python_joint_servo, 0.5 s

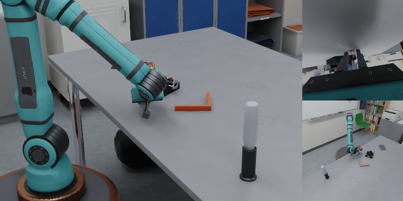R joints 72 -8 139 49 80 -135, 322 -276 15, 62 51 -60, -64 77 1, 24. Base. Camera -1161 -1178 764, 79 47 -40, 49 -87 -3
arm.servo_j([1.261, -0.137, 2.425, 0.849, 1.404, -2.354])
arm.gripper.move(0.024)
base.move(0.000, 0.000, 0.000)

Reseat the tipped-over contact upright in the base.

arm.servo_j([1.227, -0.201, 2.383, 0.756, 1.369, -2.236])
arm.gripper.move(0.027)
